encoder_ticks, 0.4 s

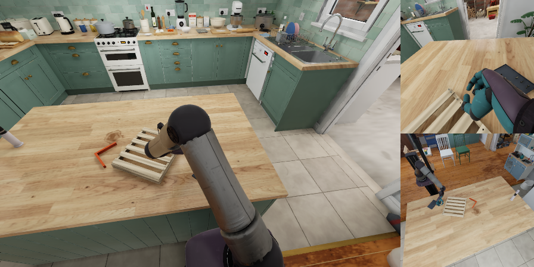R joints -30 48 7 92 106 -57 15, 615 190 108, 70 10 -70, 2 -99 -12, 1, tips 17 35 107, 18 60 108, 6 43 74, -10 40 66, -21 39 60. Torso joints 639. Base. Camera 23 145 767, 70 -9 -71, -13 -99 0
1702,2598,2126,3096,3252,1401,2222,1,17,35,107,18,60,108,6,43,74,-10,40,66,-21,39,60,639,0,0,2048

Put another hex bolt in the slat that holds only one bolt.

1770,2596,2194,3018,3387,1267,1960,1,17,36,106,18,59,108,6,43,74,-10,41,65,-21,39,59,640,0,0,2048
